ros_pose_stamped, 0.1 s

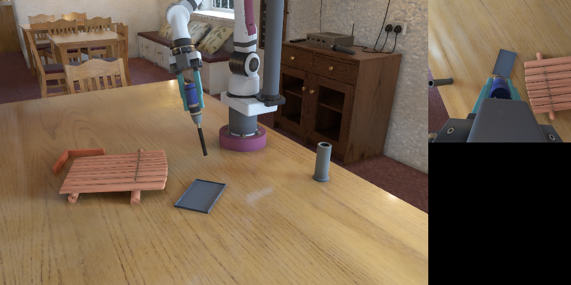R 268 173 236, 2 40 -92, 80 -56 -22, 30. Camera 664 1038 550, -43 -81 -41, -88 47 -1
pose: {position: {x: 0.2680, y: 0.1727, z: 0.2361}, orientation: {x: -0.878, y: -0.435, z: -0.099, w: 0.177}}
gripper: {position: 0.0300}

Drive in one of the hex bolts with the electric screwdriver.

pose: {position: {x: 0.2937, y: 0.1339, z: 0.2302}, orientation: {x: -0.941, y: -0.293, z: -0.101, w: 0.132}}
gripper: {position: 0.0204}
